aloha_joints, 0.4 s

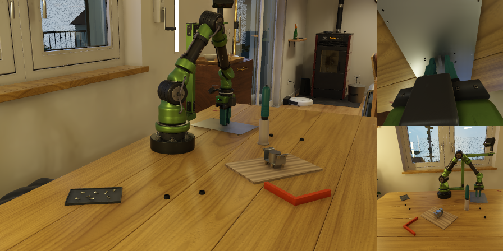R joints -59 31 25 115 -32 45 95, 67 374 787, 0 0 -100, -18 -98 0, 24. Camera 716 -1305 1244, -43 87 -26, 90 45 1
[-1.024, 0.535, 0.440, 2.000, -0.553, 0.787, 1.653, 0.26]

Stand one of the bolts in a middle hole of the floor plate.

[-0.828, 0.342, 0.578, 2.097, -0.500, 0.896, 1.560, 0.30]
